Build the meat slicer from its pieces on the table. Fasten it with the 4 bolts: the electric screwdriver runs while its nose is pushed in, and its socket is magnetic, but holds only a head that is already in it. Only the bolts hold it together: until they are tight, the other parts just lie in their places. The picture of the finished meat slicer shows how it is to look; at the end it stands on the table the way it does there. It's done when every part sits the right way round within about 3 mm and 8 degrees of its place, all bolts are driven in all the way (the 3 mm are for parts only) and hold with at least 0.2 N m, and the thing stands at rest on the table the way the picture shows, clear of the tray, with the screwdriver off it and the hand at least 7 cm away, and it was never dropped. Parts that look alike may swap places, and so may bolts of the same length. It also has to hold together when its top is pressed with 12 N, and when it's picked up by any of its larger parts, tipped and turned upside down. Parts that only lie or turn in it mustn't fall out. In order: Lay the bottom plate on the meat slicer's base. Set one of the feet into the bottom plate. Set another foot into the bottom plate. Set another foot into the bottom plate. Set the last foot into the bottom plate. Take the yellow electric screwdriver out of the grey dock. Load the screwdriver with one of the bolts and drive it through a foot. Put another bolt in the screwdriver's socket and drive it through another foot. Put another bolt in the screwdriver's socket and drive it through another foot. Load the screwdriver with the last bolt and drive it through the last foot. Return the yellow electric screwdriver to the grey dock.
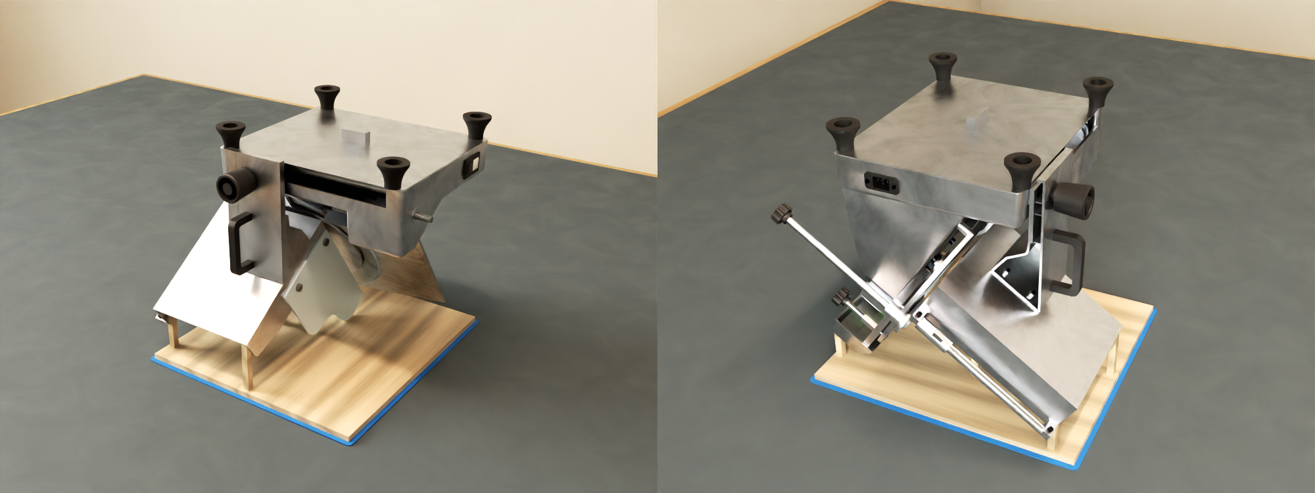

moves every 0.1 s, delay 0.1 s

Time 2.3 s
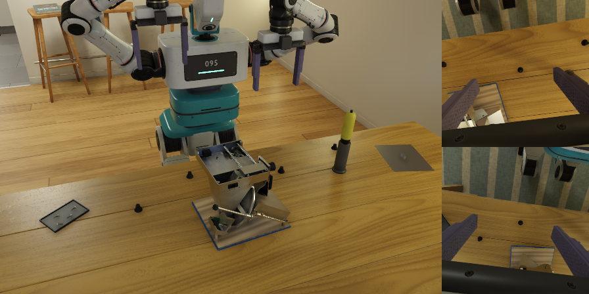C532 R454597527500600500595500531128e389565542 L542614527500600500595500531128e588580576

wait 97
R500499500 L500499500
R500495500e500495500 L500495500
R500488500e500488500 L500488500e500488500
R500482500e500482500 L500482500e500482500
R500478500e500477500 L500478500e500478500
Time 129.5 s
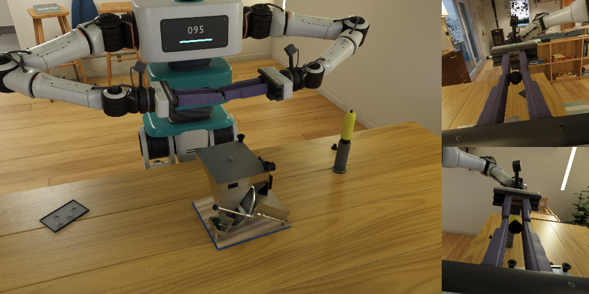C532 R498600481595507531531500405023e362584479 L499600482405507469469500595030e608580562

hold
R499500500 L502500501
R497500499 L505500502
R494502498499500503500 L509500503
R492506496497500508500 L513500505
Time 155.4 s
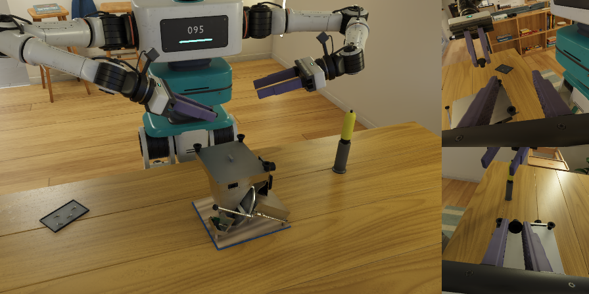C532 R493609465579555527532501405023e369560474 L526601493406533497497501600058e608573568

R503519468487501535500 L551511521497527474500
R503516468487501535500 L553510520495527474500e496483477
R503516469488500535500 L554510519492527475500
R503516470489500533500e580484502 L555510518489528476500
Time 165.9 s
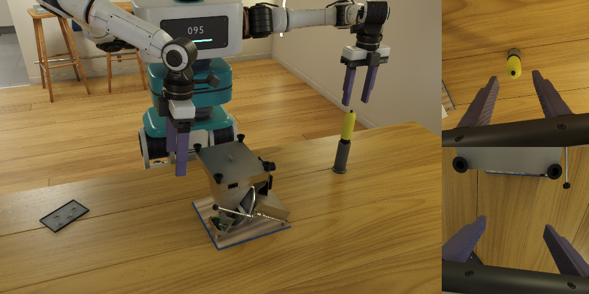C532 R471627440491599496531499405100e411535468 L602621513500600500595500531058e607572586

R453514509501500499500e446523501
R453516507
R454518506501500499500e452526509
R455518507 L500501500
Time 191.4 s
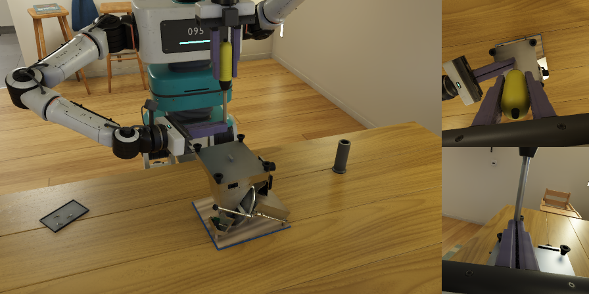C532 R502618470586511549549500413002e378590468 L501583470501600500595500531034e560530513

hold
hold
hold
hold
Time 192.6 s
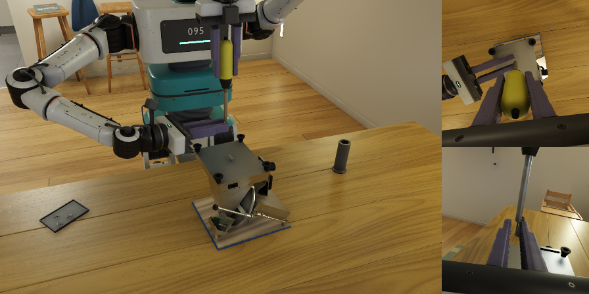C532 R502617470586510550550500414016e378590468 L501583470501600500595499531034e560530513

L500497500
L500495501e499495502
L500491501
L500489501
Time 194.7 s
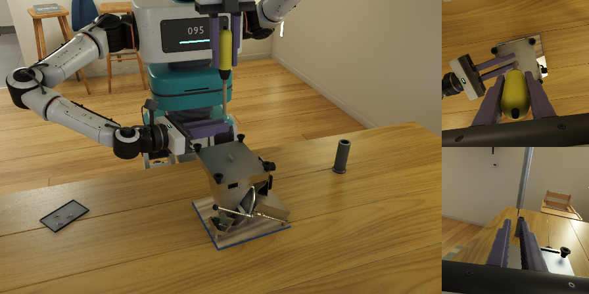C532 R502617470586510550550500414016e379590468 L501576470500600499595500531034e558527515

hold
hold
hold
hold
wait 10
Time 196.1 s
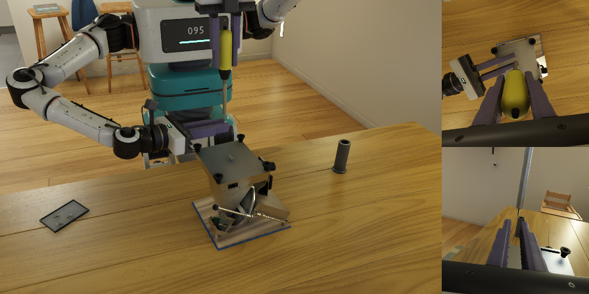C532 R502617470586510550550500414016e379590468 L501576470500600499595500531034e558527515

hold
hold
hold
hold
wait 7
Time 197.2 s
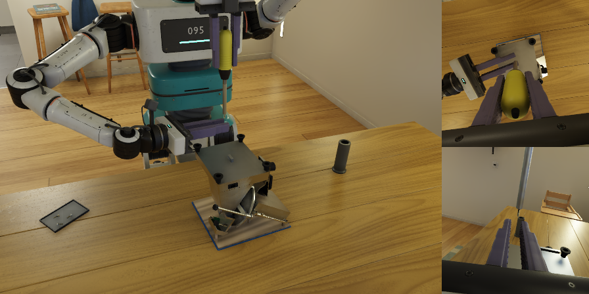C532 R502617470586510550550500414016e379590468 L501576470500600499595500531034e558527515

hold
hold
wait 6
R499500499
R496500497
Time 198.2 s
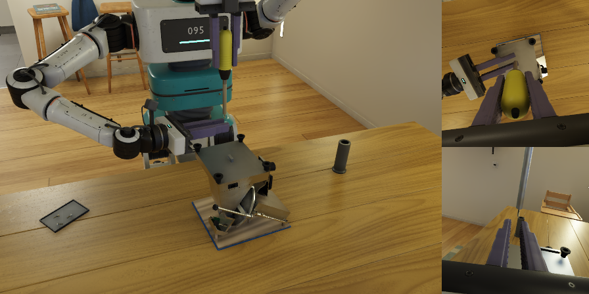C532 R502617470586510550550500414016e379590468 L501576470500600499595500531034e558527515

R490500495500500501494 L502500499
R483501493499500502500 L505502496
R475504491498500504500 L510505492
R466507489496499507500 L516507487
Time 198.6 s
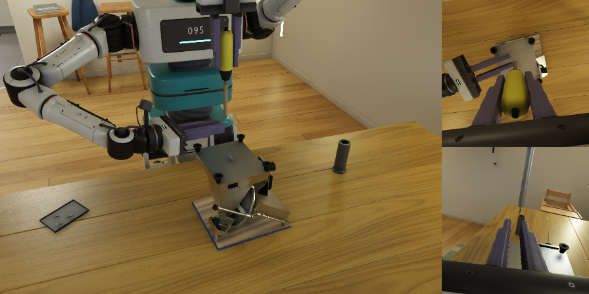C532 R498617468586511550550500413016e376589469 L502577469500600499595500531034e559528514

R458511487493497511500e482480509 L523511482
R452515487491497514500 L530515477
R449519488490497516500 L533518474
R448524490490496517500 L533519474
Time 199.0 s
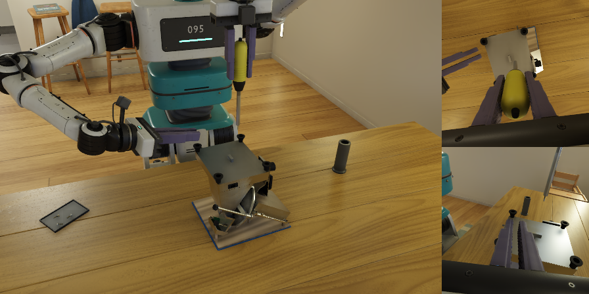C532 R480622463582528550552499415010e368582474 L511582461500600500595500531034e563531513

R448525491489496517500 L530519476
R448525492488496517500e486486512 L525519481
R449524493488496517500 L519518487
R450525493488496517500 L512514491
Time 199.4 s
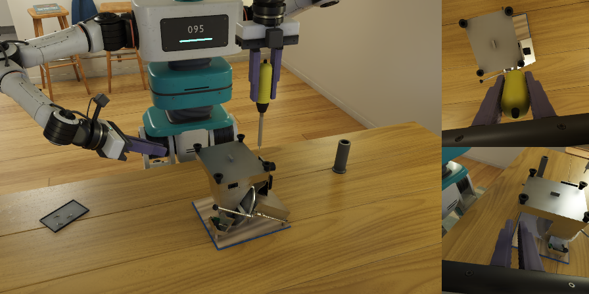C532 R458632459569555547556500417010e360576480 L524591451500600500595500531034e567538511

R450527494488496517500 L507510495
R450527494488496517500 L502505498
R449527495488496517500 L500503500
R450527494487496516500 L500501500
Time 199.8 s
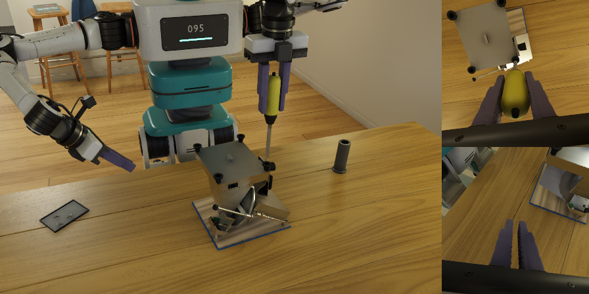C532 R436644457550578538561500420010e354573487 L528596448500600500595500531034e569541510

R450528494487496516500
R451529494487496516500
R452530494487496516500
R453531494486496515500
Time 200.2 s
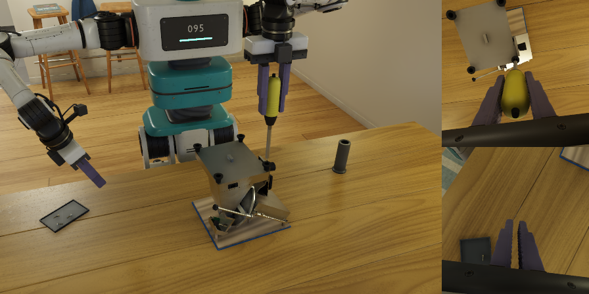C532 R414656454528593523565500424010e349574494 L528596448500600500595500531034e569541510

R456532494487497514500
R461531495489497512500
R468528496491498510500
R477523497494499507500
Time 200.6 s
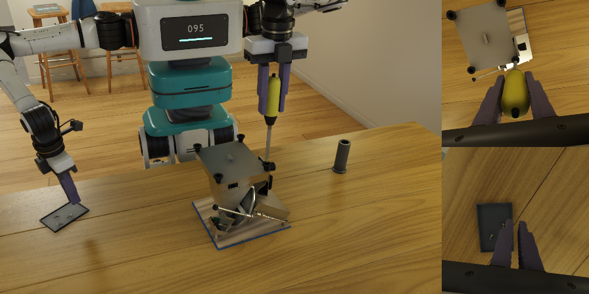C532 R395670452507600506569500427010e345575501 L528596448500600500595500531034e569541510

R486516498496499504500
R493509499
R497504500
R499502500
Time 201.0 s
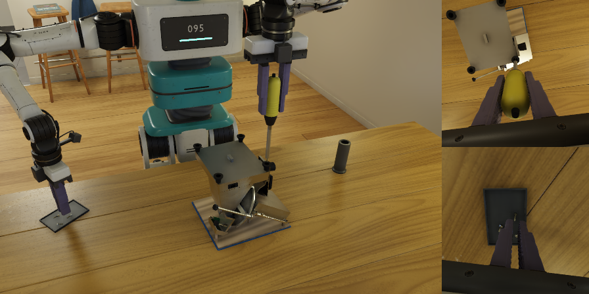C532 R388677451500600500570500429010e345576502 L528596448500600499595500531034e569541510

hold
hold
hold
hold
hold
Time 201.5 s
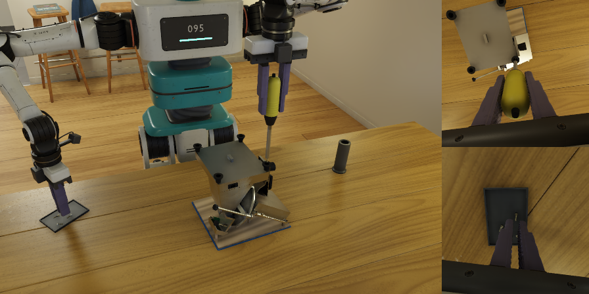C532 R387678451500600500570500428010e345576502 L528596448500600499595500531034e569541510

hold
hold
hold
hold
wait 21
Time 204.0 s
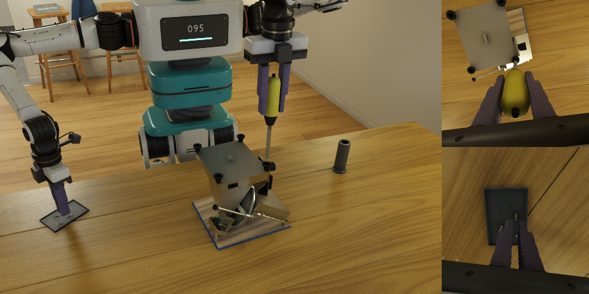C532 R387678451500600500570500428010e345576502 L528596448500600499595500531034e569541510

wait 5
L500501501
L500503501
L500505501
L500506501
L500507501
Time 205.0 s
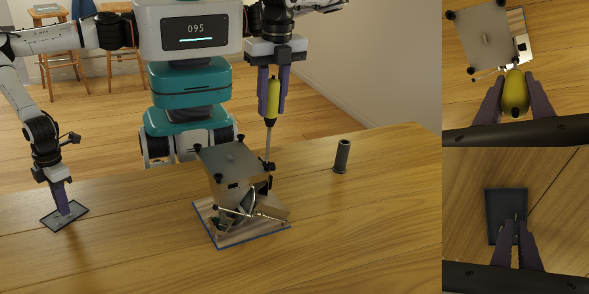C532 R387678451500600500570500428010e345576502 L528598449500600499595500531034e570542510

L500507500
L500506500
L500504500
L500502500
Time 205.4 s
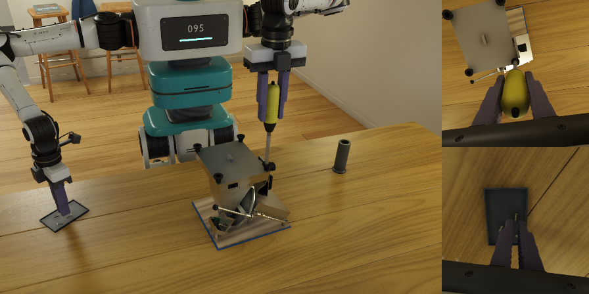C532 R387678451500600500570500428010e345576502 L528601449500600500595500531034e570543510

hold
hold
L500499501
hold
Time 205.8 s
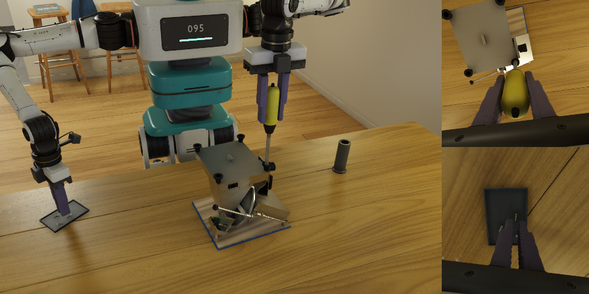C532 R387678451500600500570500428010e345576502 L528602449500600500595500531034e571544510

hold
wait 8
L499499501
hold
L499498501
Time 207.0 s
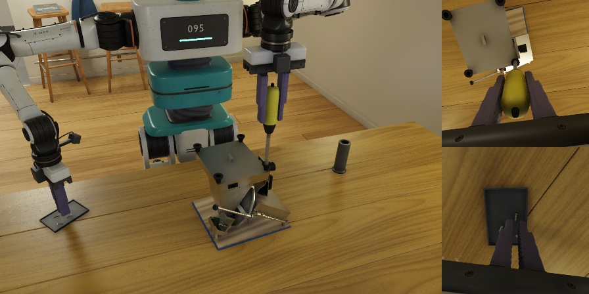C532 R387678451500600500570500428010e345576502 L528602449501600499595500531034e571544510

L499498501
L499499501
L499500501
L500501501
